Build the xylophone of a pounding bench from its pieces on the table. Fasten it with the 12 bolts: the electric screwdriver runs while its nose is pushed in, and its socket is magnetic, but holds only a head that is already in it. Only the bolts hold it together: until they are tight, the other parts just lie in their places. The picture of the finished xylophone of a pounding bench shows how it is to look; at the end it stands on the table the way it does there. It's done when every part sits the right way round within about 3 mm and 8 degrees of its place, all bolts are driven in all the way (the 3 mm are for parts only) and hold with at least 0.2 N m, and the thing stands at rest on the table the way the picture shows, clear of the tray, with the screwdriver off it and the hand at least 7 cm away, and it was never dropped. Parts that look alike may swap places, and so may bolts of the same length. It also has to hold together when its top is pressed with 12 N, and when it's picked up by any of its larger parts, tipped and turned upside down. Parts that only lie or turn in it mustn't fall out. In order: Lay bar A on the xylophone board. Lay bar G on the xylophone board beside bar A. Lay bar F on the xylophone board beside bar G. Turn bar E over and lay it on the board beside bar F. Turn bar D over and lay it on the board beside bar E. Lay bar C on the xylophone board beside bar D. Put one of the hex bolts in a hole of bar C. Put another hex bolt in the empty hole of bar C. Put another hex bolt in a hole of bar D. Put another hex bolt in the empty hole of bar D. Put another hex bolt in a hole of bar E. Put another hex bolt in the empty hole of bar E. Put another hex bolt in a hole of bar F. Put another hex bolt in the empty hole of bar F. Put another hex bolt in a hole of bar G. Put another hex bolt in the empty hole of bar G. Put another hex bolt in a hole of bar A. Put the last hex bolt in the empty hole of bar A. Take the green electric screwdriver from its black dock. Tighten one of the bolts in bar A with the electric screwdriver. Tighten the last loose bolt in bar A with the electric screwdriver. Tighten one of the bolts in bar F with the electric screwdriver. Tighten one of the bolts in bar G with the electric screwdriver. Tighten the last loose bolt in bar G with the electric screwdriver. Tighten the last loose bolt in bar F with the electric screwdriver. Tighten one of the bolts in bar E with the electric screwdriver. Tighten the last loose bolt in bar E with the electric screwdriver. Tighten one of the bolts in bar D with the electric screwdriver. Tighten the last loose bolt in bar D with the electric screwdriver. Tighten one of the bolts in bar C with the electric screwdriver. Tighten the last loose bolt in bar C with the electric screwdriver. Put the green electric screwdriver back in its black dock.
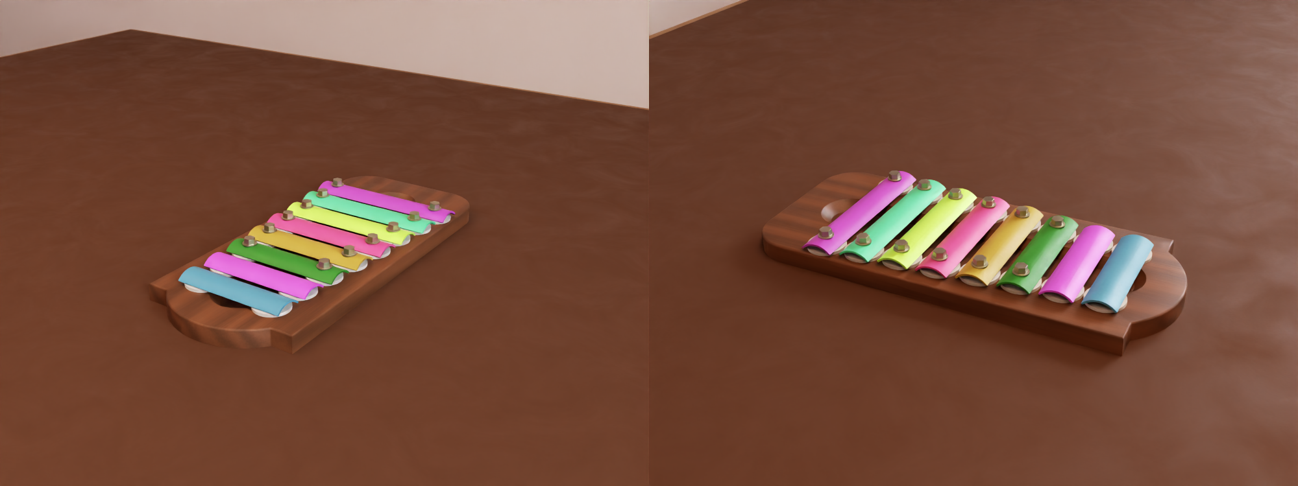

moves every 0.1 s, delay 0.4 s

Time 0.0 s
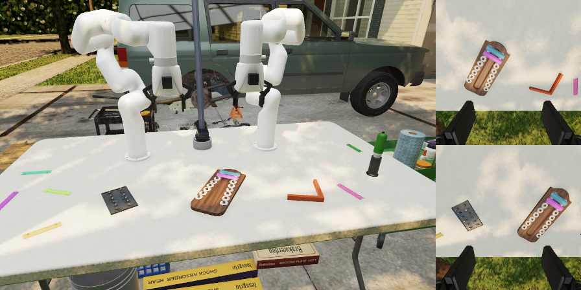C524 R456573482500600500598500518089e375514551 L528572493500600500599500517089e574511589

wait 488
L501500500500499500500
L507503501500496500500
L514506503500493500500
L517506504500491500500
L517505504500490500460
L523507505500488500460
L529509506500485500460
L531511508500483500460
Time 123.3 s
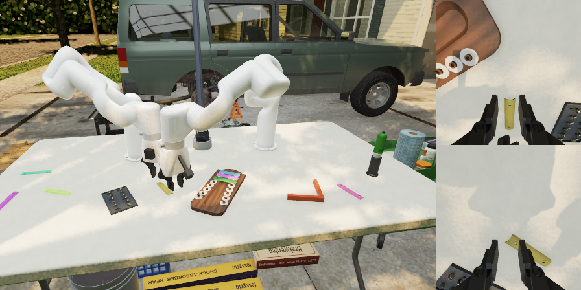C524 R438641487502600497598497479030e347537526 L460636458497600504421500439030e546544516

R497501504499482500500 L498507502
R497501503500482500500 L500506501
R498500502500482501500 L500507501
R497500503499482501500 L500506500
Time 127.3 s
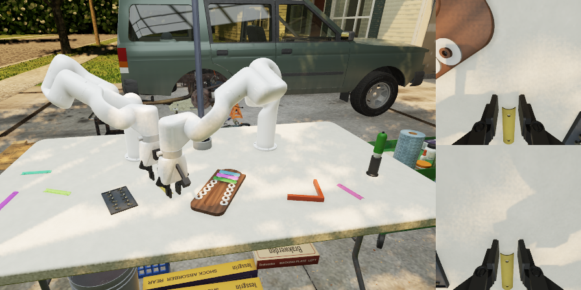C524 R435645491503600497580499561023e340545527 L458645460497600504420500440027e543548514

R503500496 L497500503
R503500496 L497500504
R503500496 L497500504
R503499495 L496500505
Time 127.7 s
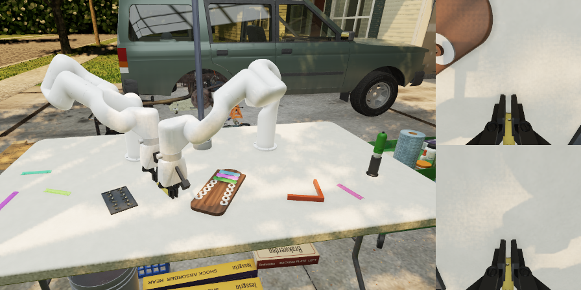C524 R436647490503600497580499561007e342545524 L457648461497600504420500440008e542549514

R503499495 L495500506
hold
hold
R502499496498500499500
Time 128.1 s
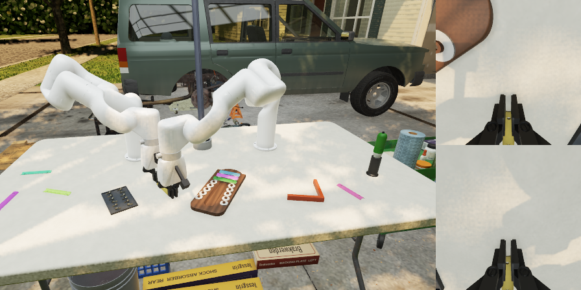C524 R437647489502600498580499561007e343544522 L457647461498600503421500439008e542549514

hold
hold
hold
hold
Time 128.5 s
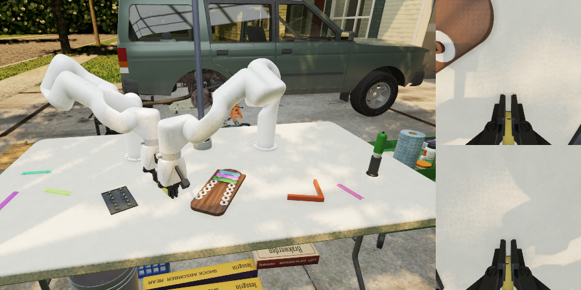C524 R437647489502600498580500561007e343544521 L457647461498600503421500439008e542548514

hold
R502496496 L494497506
R502493496 L495493507
R503486496499499499500 L497485507
R506479496 L500480508501500501500
R514479496499497499500 L509480508501497501500e514486505
R522483497499494499500 L519484511502495501500
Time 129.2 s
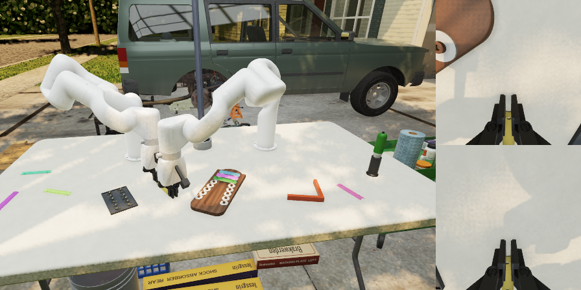C524 R437647489502600497579500561007e343544522 L457647461498600503421500439008e542548514

R529486496499492499500 L527489511502493501500
R533492496499491499500 L530494511502492501500
R537495495499491499500 L535499511502491501500
R538496496499490499500 L536499512501491501500
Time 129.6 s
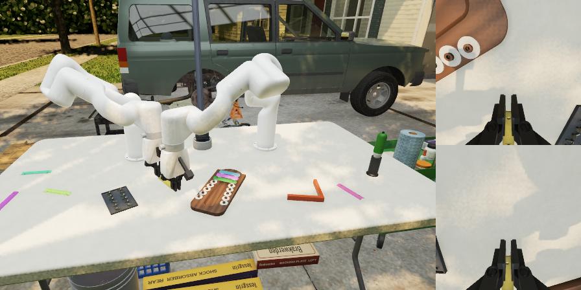C524 R440640489503600498577499564007e342544523 L462639462498600502423500436008e545543517

R536497496499490499500 L534498511501491501500
R536497496499490499500 L534500510501491501500e520485515
R536497495499490498500 L533500509501491501500
R536498495499490498500 L533500510501491500500
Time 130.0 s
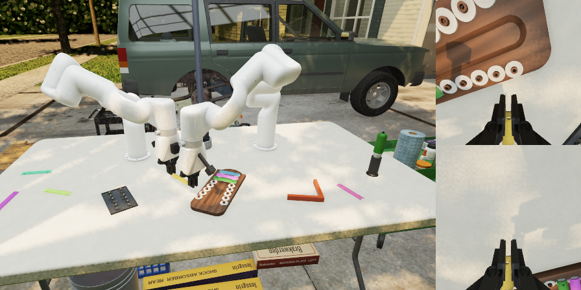C524 R453637488502600498568500573007e351542510 L478637464497600502433500426008e556534522

R536499495499490499500 L532499510501491501500
R536498497499490499500 L533498509501491501500
R537498496499490498500 L533498510501491501500
R535500496499490498500 L530500510501491500500e508490519
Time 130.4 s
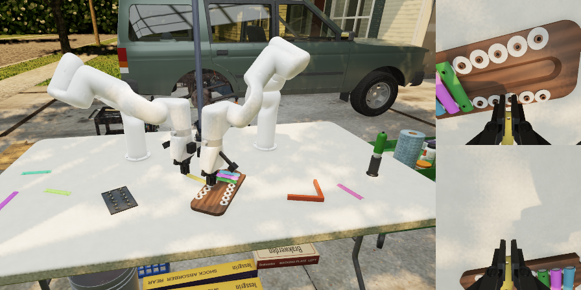C524 R468637487503600499556500583007e364541499 L495637467497600502444500417008e564527529

R530502496499492498500 L524506509501493500500
R524504497500494498500 L516509507500496501500
R515506497 L507510505500498501500
R509506498499498498500 L499509504
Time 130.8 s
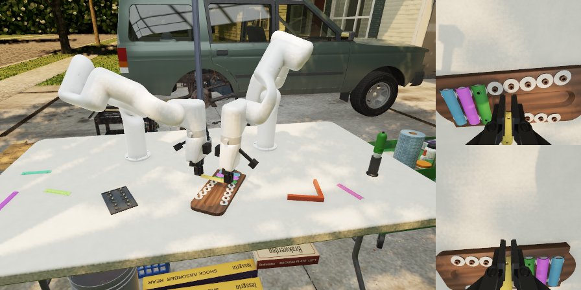C524 R481638486503600499544500590007e378542491 L512637470496600502457500410008e569520538

R505504499
L494502503
R504498498 L494500502
hold
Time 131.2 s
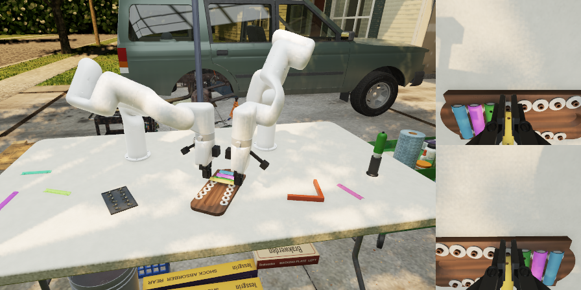C524 R488641485503600499538500593007e386545487 L520640471496600501463500407008e571519541

hold
hold
hold
hold
hold
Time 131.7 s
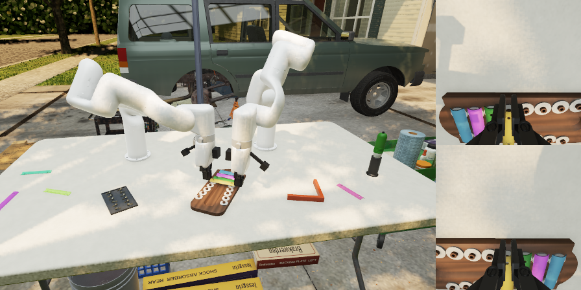C524 R488642485503600499537500593007e386545486 L520641472497600501463500407008e571519541

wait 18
L494500502501500501500
R505499498 L494502503
R505500497 L494505503
R505501497 L494505503
R505500498 L494504503
R503500499 L495503502
R501500500 L496502502
R499501500 L498501501
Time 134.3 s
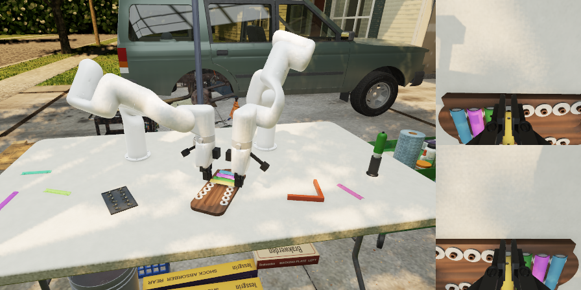C524 R489643485503600499537500593007e387545486 L520642472497600502464501407008e571519540

R498501501 L500501500500500501500
R495499502 L503499499
R494497503 L506497497
R497497502 L505497497
